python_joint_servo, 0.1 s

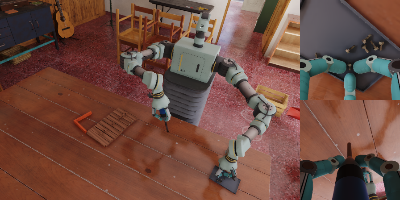R joints 96 18 -87 83 -103 97 90, 524 12 223, -8 31 -95, -57 77 30, 21, tips 0 -18 146, 16 8 146, -17 8 146. L joints 76 51 -92 75 -121 89 -33, 545 403 2, 0 0 -100, 86 -51 0, 13, tips 0 15 132, 13 -8 132, -12 -7 132. Torso joints 314. Base. Camera 1289 244 997, -71 -30 -64, -45 89 8
right.servo_j([1.678, 0.315, -1.512, 1.450, -1.802, 1.699, 1.572])
right.gripper.move(0.021)
right.move_thumb(0.000, -0.018, 0.146)
right.move_index(0.016, 0.008, 0.146)
right.move_middle(-0.017, 0.008, 0.146)
left.servo_j([1.325, 0.898, -1.609, 1.303, -2.119, 1.555, -0.570])
left.gripper.move(0.013)
left.move_thumb(0.000, 0.015, 0.132)
left.move_index(0.013, -0.008, 0.132)
left.move_middle(-0.012, -0.007, 0.132)
torso.move(0.314)
base.move(0.000, 0.000, 0.000)

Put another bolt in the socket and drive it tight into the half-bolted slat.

right.servo_j([1.680, 0.313, -1.513, 1.445, -1.801, 1.701, 1.569])
right.gripper.move(0.006)
right.move_thumb(-0.002, 0.001, 0.136)
right.move_index(-0.011, -0.005, 0.127)
right.move_middle(0.012, -0.007, 0.125)
left.servo_j([1.312, 0.894, -1.608, 1.292, -2.118, 1.542, -0.571])
left.gripper.move(0.014)
left.move_index(0.013, -0.008, 0.133)
left.move_middle(-0.013, -0.008, 0.132)
